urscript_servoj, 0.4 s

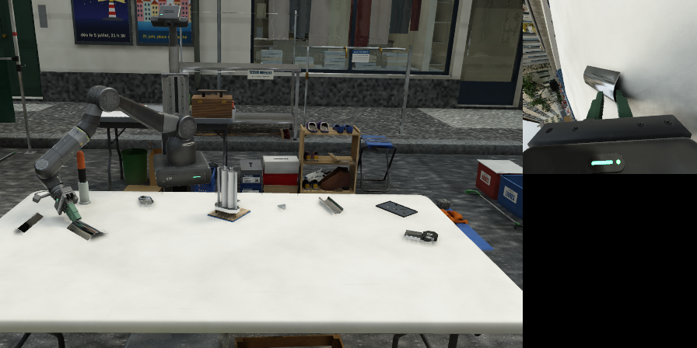R joints 56 73 50 59 72 -28, 547 -447 785, 68 46 -57, -48 -31 -82, 22. Torso joints 445. Base. Camera 2321 -213 1518, -92 25 -31, 26 97 2
servoj([0.9720, 1.2732, 0.8730, 1.0383, 1.2485, -0.4806])
rq_move(204)
set_torso([0.445])
set_base([0.000, 0.000, 0.0000])

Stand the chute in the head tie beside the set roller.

servoj([0.9706, 1.2718, 0.8736, 1.0381, 1.2485, -0.4778])
rq_move(211)
set_base([0.000, 0.000, 0.0002])
